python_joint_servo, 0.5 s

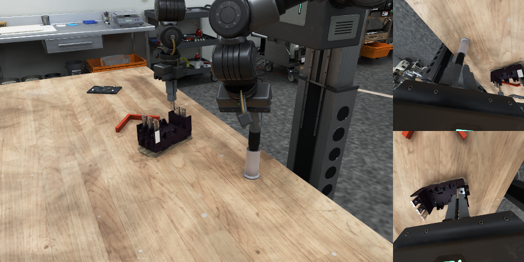R joints 94 7 -112 91 -68 4 59, 516 -73 147, -1 0 -100, -91 -41 1, 4. L joints 104 41 -127 86 -70 45 0, 466 334 210, -44 -31 -84, 72 -68 -12, 22. Torso joints 774. Base. Camera 878 925 540, -37 -82 -44, -91 42 -1
right.servo_j([1.646, 0.130, -1.959, 1.582, -1.194, 0.075, 1.027])
right.gripper.move(0.004)
left.servo_j([1.822, 0.710, -2.220, 1.503, -1.228, 0.779, -0.006])
left.gripper.move(0.022)
torso.move(0.774)
base.move(0.000, 0.000, 0.000)

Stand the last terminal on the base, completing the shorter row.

right.servo_j([1.639, 0.131, -1.962, 1.581, -1.189, 0.068, 1.024])
right.gripper.move(0.000)
